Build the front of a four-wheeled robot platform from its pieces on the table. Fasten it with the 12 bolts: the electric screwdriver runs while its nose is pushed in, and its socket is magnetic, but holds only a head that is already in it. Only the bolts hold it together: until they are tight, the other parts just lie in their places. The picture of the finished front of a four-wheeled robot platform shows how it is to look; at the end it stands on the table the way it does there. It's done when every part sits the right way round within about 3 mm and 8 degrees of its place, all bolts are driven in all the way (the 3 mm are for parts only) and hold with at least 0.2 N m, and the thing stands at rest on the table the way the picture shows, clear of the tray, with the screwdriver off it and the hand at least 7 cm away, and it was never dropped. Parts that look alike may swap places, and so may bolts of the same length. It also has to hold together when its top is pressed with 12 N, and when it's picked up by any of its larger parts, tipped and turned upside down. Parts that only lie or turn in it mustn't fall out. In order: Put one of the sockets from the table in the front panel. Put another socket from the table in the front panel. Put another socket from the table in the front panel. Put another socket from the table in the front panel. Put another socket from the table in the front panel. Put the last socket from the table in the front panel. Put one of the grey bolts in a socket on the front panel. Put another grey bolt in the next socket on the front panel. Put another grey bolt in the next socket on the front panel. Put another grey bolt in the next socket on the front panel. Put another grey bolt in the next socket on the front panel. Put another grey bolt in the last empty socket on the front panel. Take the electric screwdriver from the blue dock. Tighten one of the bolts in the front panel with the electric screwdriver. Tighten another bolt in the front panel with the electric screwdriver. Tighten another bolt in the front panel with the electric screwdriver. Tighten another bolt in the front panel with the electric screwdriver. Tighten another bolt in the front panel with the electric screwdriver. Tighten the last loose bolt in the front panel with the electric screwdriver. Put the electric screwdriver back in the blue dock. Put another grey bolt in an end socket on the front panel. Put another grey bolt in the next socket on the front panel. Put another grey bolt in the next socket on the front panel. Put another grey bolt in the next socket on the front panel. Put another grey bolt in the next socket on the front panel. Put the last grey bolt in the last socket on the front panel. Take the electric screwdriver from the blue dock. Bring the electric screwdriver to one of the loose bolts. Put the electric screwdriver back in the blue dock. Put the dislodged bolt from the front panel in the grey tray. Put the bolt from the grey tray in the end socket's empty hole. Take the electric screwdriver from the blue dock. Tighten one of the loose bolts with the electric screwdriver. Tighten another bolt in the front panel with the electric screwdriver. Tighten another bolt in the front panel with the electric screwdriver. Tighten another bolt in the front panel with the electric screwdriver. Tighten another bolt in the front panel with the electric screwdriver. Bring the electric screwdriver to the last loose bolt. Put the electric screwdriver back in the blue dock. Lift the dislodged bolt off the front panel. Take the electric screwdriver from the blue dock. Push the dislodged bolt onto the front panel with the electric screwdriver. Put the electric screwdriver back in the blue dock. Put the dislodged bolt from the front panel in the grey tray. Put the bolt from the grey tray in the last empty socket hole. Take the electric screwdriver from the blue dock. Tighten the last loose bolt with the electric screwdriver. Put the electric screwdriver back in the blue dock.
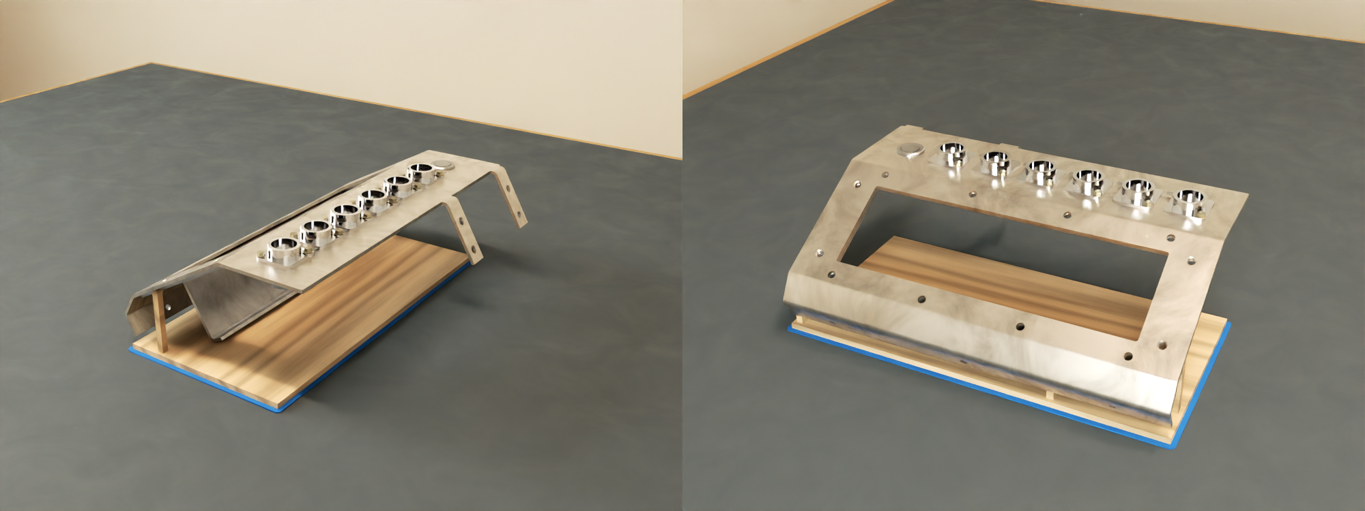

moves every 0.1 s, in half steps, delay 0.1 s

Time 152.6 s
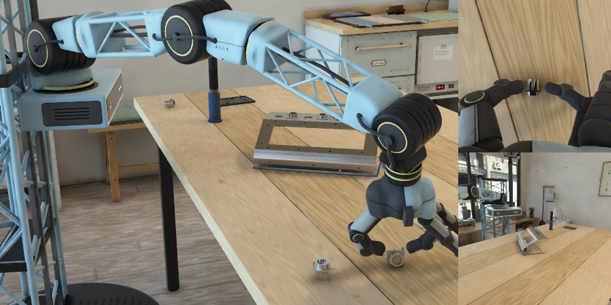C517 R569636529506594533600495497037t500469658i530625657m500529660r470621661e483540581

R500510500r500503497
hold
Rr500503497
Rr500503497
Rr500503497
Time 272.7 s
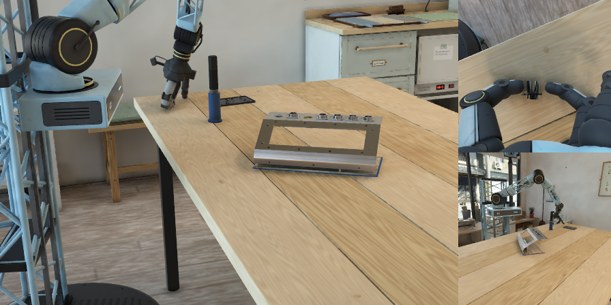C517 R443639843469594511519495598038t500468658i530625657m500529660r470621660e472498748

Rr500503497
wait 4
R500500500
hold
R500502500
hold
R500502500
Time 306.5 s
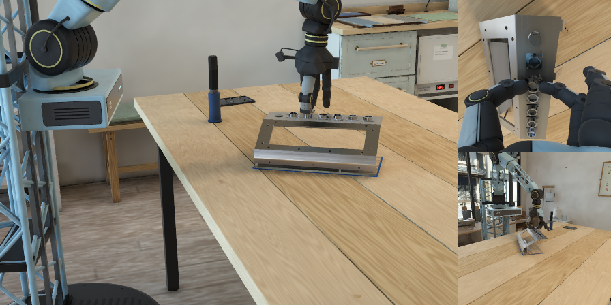C517 R550610691492600502532501595018t500476658i530600674m500518660r470606672e479467644

hold
R499502502
R499506502
R499510502
R500510500
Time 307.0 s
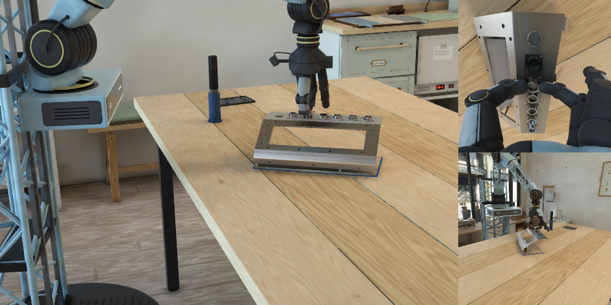C517 R550611691500600500532500595018t500476658i530600674m500517660r470606672e476463648

R500508500
R500506500
R500506500
R500506500
hold
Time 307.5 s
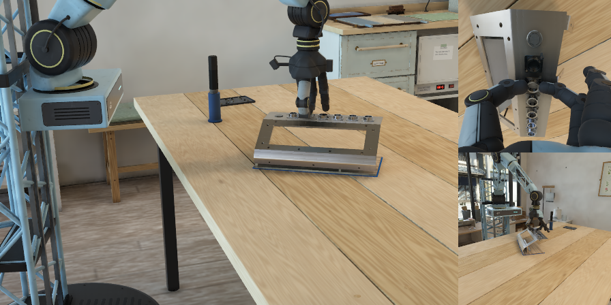C517 R550613691500600500532500595018t500476658i530600674m500517660r470606672e477464649

hold
R499500502
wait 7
R500500500
Rt500501499i500504498m500499499r500504497
Rt500496499i500515491m500506499r500511492
Rt500492501i500516490m500512500r500516488
Rt500491501i500516489m500513500r500514489
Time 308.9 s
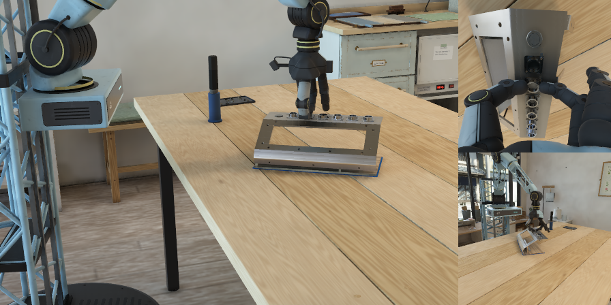C517 R550614691500600500532500595021t500475658i530609669m500519659r470612667e477465649

Rt500492502i500513490m500509501r500510492
Rt500494500
hold
hold
Rt500501500
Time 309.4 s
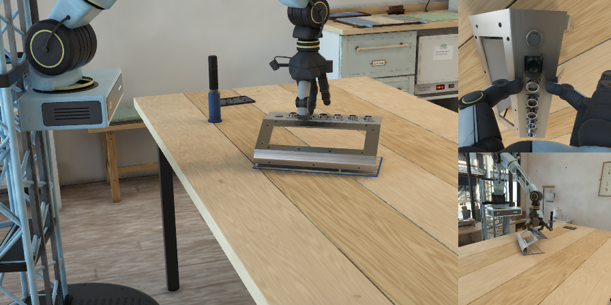C517 R550614691500600500532500595041t500466658i530624658m500530660r470625657e477465649

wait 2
Rm500501500
R500494500t500499500
R500486500
R499480502
R499480502
R500482500
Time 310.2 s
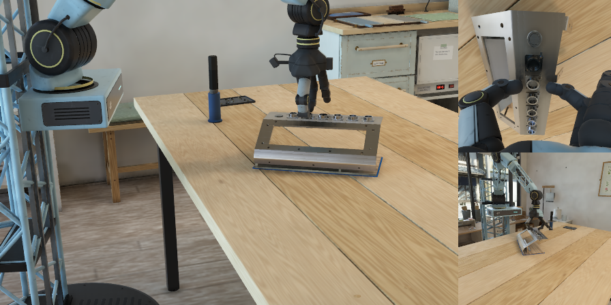C517 R550611691500600500532500595042t500466658i530624657m500531660r470625657e476463649

R498482499
R498488499
hold
R502500501
hold
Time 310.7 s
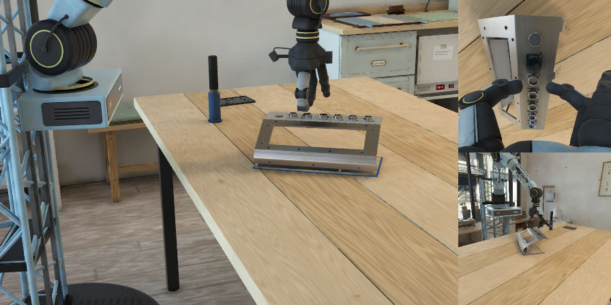C517 R549608691500600500532500595042t500466658i530624657m500531660r470625657e474462649

hold
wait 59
R500496500t500503500m500499500
R500478500t500506500m500495500
R499456502t500509500m500492500e478482495
R495432512t500511500m500489500
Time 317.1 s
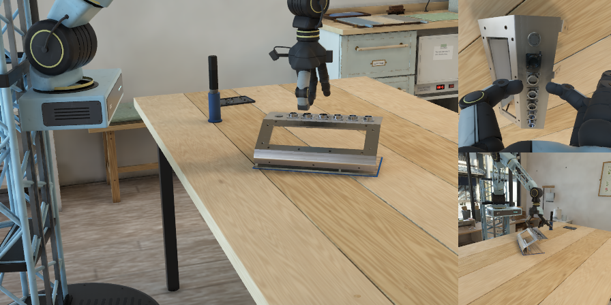C517 R550606691500600500532500595039t500468658i530624657m500530660r470625657e473461649

R493422530500502500500t500510500m500488500
R484438560500504500500t500508500m500495500
R477466587499508502500t500506500m500495500
R473488598499512502500t500497499m500498499
R471496603500514500500t500498498i500497503m500494498r500496503
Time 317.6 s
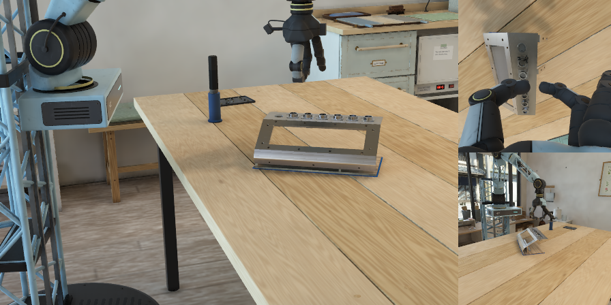C517 R546590703500600499535500594014t500480659i530624657m500518660r470625657e465454654

R468498601500514500500t500499498i500493506m500493498r500493506e506500546
R469498599500514500500i500491507r500493506
R473500598502516501500t500502499i500492506r500492506
R472500599502518501500t500503500i500492506r500492506
R470500598500518500500t500503501i500509492m500505502r500508493
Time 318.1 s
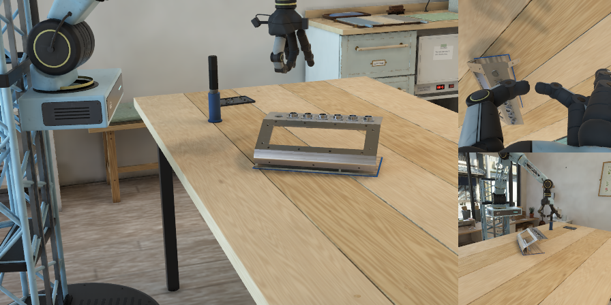C517 R538590730500600499548501588008t500479657i530616664m500510658r470617663e467454668

R469500599501518498500m500505502
R468500601501520498500
R468500598500520500500
R468500601502520501500r500501499
R468500601503520500500e506516555
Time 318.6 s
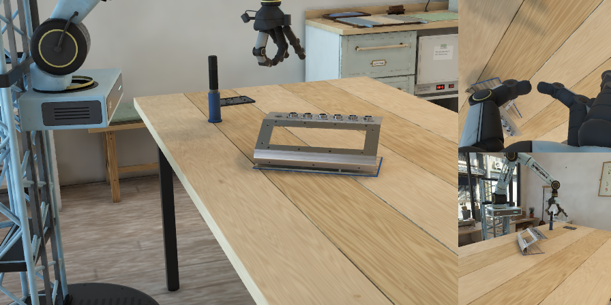C517 R530590757500600499563501577009t500482658i530624657m500515660r470624657e468456685

R470502598501520498500
R473502598501520498500
R472502599500520500500
R470502598500520500500
R473500598501518498500
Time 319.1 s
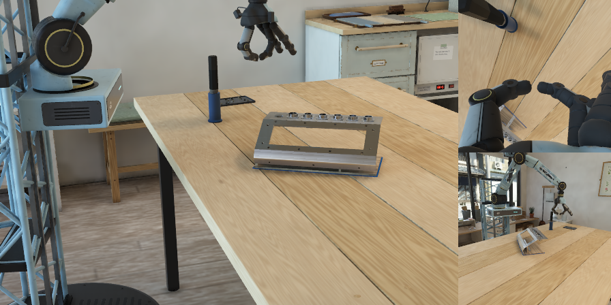C517 R521590784499600499577501563009t500482658i530624657m500515660r470624657e469461701

R471496601501518498500
R469496599500518500500e501528561
R471496601501516498500
R472498599501516498500
R469500599503514500500
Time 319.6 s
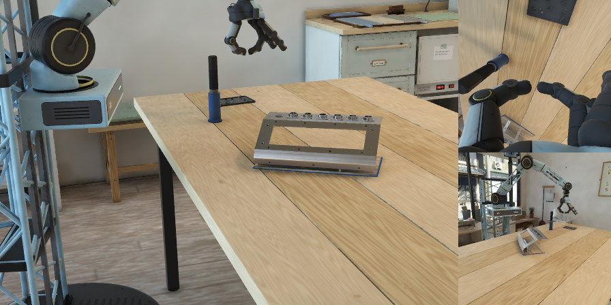C517 R514590811500600499587501549009t500482658i530624657m500515660r470624657e468468719

R469508599503514500500
R470516595500512500500
R472536586500508500500
R478562573501506498500
R487584547
